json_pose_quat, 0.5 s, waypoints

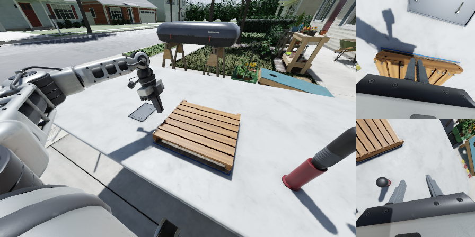R 490 -245 301, 56 26 -79, 82 -31 48, 52. L 472 323 82, 3 -30 -95, 100 2 2, 6. Base. Head 28 40. Camera 115 40 404, 68 36 -64, 47 -88 0
{"right": {"position": [0.490, -0.245, 0.301], "rotation": [0.074, 0.743, 0.583, 0.319], "gripper": 0.052}, "left": {"position": [0.472, 0.323, 0.082], "rotation": [0.118, 0.694, 0.703, -0.099], "gripper": 0.006}, "base": [0.000, 0.000, 0.000], "head": [0.489, 0.700]}

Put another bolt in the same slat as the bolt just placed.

{"left": {"position": [0.458, 0.291, 0.090], "rotation": [0.224, 0.661, 0.683, -0.218], "gripper": 0.000}, "head": [0.487, 0.700]}
